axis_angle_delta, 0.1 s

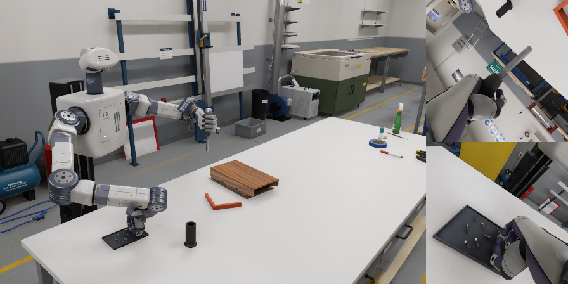R 437 -295 0, -8 -6 -99, -91 41 5, 0, tips 18 40 105, 19 53 107, 7 45 63, -10 43 56, -22 42 51. L 621 134 345, 98 17 -9, -15 97 20, 0, tips 35 -64 103, 20 -38 68, 5 -36 69, -9 -30 68, -21 -28 66. Base. Camera 1168 -1323 815, -35 88 -33, 92 38 3

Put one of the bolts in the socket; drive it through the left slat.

right position: 0.0 0.0 2.1; rotation: 0.28 -0.79 -0.54 0.1; thumb: 0.0 0.1 0.0; index: 0.0 -0.2 -0.1; middle: 0.0 0.0 0.2; ring: 0.0 -0.1 0.1; little: 0.0 -0.1 0.1
left position: 0.1 -1.8 0.7; rotation: -0.65 0.49 -0.58 1.7; thumb: -0.1 -0.2 -0.1; index: 0.0 -0.6 -1.1; middle: 0.0 -0.7 -1.2; ring: -0.1 -0.9 -1.9; little: -0.2 -1.2 -1.8
base: 0.0 0.0 0.0
